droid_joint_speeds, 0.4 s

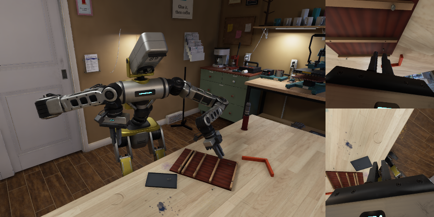R joints 97 55 -77 114 -79 105 96, 386 -223 255, 0 0 -100, -58 -82 0, 11. L joints 48 58 -66 122 -145 99 85, 420 307 66, 36 38 -85, -51 85 17, 13. Torso joints 366. Base. Camera 1121 -346 679, -85 38 -36, 41 91 0

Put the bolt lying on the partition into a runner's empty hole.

[0.00, 0.00, 0.00, 0.00, 0.00, 0.00, 0.00, 0.90, -0.19, -0.02, 0.02, 0.09, -0.44, 0.16, 0.80, 0.88, 0.000, 0.000, 0.000, 0.000]
